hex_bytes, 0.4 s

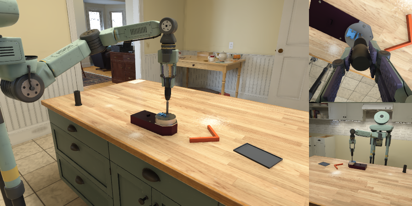R 60 223 952, 0 100 1, 96 0 -28, 29. Base. Camera 1222, 0 32 95, 100 1 0

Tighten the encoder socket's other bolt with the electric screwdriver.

8057FA811800800800FF8800800800
